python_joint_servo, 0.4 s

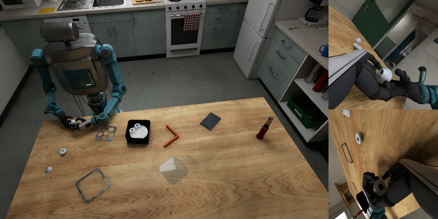R joints -1 15 -16 113 56 -42 109, 457 -51 828, 41 88 23, 43 3 -90, 39, tips 15 10 125, 15 83 126, 7 44 74. L joints 27 11 -31 76 108 -52 -6, 456 -51 827, -42 -91 -6, -91 42 0, 21, tips 16 -22 107, 17 -72 107, 6 -45 63. Torso joints 254. Base. Camera 1381 533 1902, -66 6 -75, 12 99 -3
right.servo_j([-0.009, 0.267, -0.282, 1.978, 0.979, -0.730, 1.904])
right.gripper.move(0.039)
right.move_thumb(0.015, 0.010, 0.125)
right.move_index(0.015, 0.083, 0.126)
right.move_middle(0.007, 0.044, 0.074)
left.servo_j([0.469, 0.193, -0.540, 1.323, 1.891, -0.900, -0.099])
left.gripper.move(0.021)
left.move_thumb(0.016, -0.022, 0.107)
left.move_index(0.017, -0.072, 0.107)
left.move_middle(0.006, -0.045, 0.063)
torso.move(0.254)
base.move(0.000, 0.000, 0.000)

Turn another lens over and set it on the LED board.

right.servo_j([-0.012, 0.268, -0.281, 1.980, 0.979, -0.730, 1.904])
right.gripper.move(0.034)
right.move_thumb(0.015, 0.011, 0.125)
right.move_index(0.015, 0.079, 0.126)
left.servo_j([0.469, 0.193, -0.540, 1.323, 1.892, -0.900, -0.100])
left.gripper.move(0.006)
left.move_thumb(0.017, -0.031, 0.104)
left.move_index(0.018, -0.064, 0.105)
